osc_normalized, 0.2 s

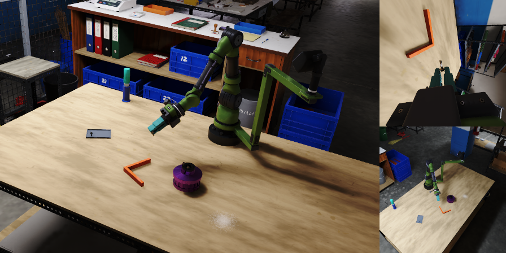R 420 117 154, 83 13 -54, 49 29 82, 11. Camera 853 1462 948, -36 -80 -47, -93 36 10

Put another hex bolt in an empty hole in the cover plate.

[-0.101, 0.177, 0.020, -0.225, -0.133, 0.044, 0.84]
